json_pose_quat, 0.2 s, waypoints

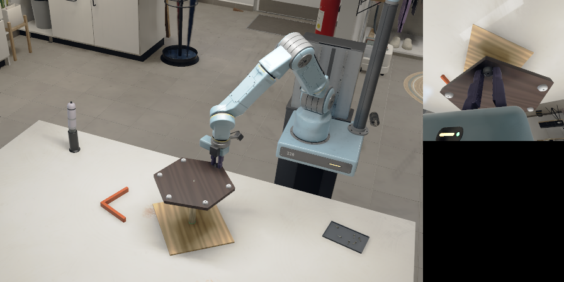R 488 -254 212, 0 0 -100, 26 97 0, 18. Base. Camera 1855 178 1266, -79 -27 -56, -36 93 6
{"arm": {"position": [0.488, -0.254, 0.212], "rotation": [0.001, 0.130, 0.991, 0.001], "gripper": 0.018}, "base": [0.000, 0.000, 0.000]}

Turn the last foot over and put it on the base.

{"arm": {"rotation": [0.002, 0.135, 0.991, 0.002], "gripper": 0.026}, "base": [0.000, 0.001, -0.001]}
